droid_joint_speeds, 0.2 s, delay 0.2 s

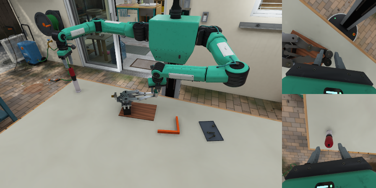R joints 74 97 -72 91 -88 92 70, 415 -707 1011, -1 0 -100, 97 26 -1, 62. L joints 83 20 -98 114 -83 73 -60, 376 -31 903, -30 -16 -94, -47 88 1, 37. Torso joints 638. Base. Camera 1177 195 1510, -73 -31 -61, -37 93 -3

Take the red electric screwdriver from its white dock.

[0.00, 0.00, 0.00, 0.00, 0.00, 0.00, 0.00, 0.44, 0.02, 0.01, 0.02, 0.01, 0.02, 0.01, 0.00, 0.65, 0.000, 0.000, 0.000, 0.00]
